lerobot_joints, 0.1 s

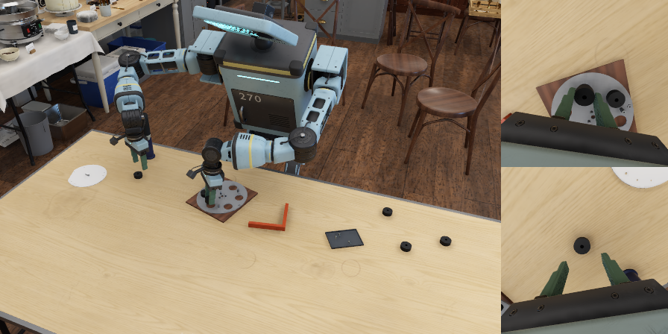R joints 94 78 -90 112 -102 73 -117, 404 -421 61, 0 0 -100, -44 -90 0, 62. L joints 94 4 -89 80 -113 81 30, 487 -65 47, 7 -9 -99, -73 -69 1, 35. Torso joints 425. Base. Camera 1605 540 1090, -76 -30 -58, -37 93 0
{"right_j1.pos": 93.9, "right_j2.pos": 77.8, "right_j3.pos": -89.7, "right_j4.pos": 112.4, "right_j5.pos": -102.0, "right_j6.pos": 73.4, "right_j7.pos": -117.4, "right_grip.pos": 56, "left_j1.pos": 94.4, "left_j2.pos": 3.6, "left_j3.pos": -88.6, "left_j4.pos": 79.5, "left_j5.pos": -112.6, "left_j6.pos": 81.0, "left_j7.pos": 29.8, "left_grip.pos": 31, "t1.pos": 425.2, "forward.pos": 0.0, "left.pos": 0.0, "turn_left.pos": 0.0}

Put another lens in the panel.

{"right_j1.pos": 93.9, "right_j2.pos": 77.8, "right_j3.pos": -89.7, "right_j4.pos": 112.4, "right_j5.pos": -102.0, "right_j6.pos": 73.4, "right_j7.pos": -117.4, "right_grip.pos": 56, "left_j1.pos": 94.2, "left_j2.pos": 3.6, "left_j3.pos": -88.8, "left_j4.pos": 79.5, "left_j5.pos": -112.8, "left_j6.pos": 80.7, "left_j7.pos": 29.9, "left_grip.pos": 18, "t1.pos": 425.2, "forward.pos": 0.0, "left.pos": 0.0, "turn_left.pos": 0.0}
